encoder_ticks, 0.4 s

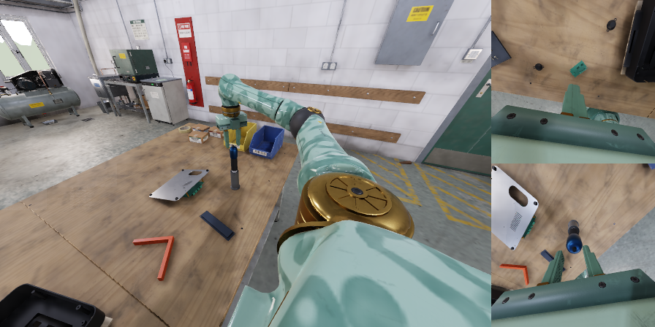R joints 99 78 -75 73 133 -130 -100, 455 -593 246, -1 1 -100, -61 -79 0, 36. L joints 78 73 -60 118 133 -126 -93, 424 361 200, -1 0 -100, 0 -100 0, 0. Torso joints 268. Base. Head -63 35. Camera 135 -79 561, 37 -73 -57, -89 -45 0
3174,2933,1196,2882,3565,563,907,36,2934,2878,1369,3388,3560,616,994,0,268,0,0,2048,1331,2441

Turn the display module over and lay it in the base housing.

3237,2960,1137,3050,3624,551,987,36,2936,2878,1369,3388,3563,614,996,0,267,0,0,2048,1331,2441
